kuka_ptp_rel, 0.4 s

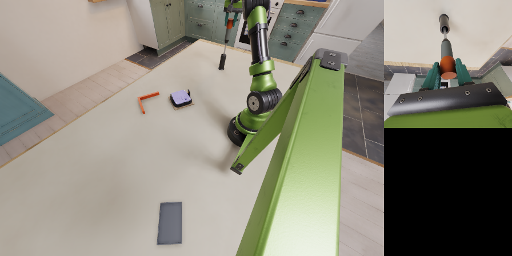R joints 36 39 -30 51 -9 84 -15, 361 -480 1046, 14 -37 -92, 93 37 0, 37. Camera 21 439 1297, 33 -49 -81, -83 -56 0

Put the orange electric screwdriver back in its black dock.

PTP_REL {A1 -1.46, A2 -0.21, A3 1.01, A4 10.25, A5 3.88, A6 -12.24, A7 3.95}
GRIP(26.7)
